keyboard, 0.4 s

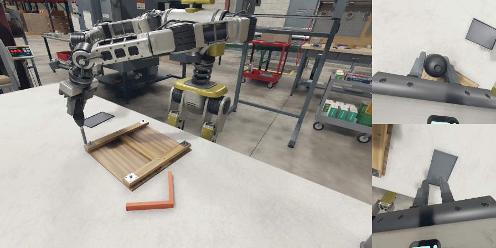R -422 309 845, 0 100 0, -100 0 0, 24. L -377 298 623, -41 90 15, 35 0 94, 36. Base. Camera 481, 2 48 88, 100 -4 0

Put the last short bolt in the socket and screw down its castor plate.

L> f6 x10
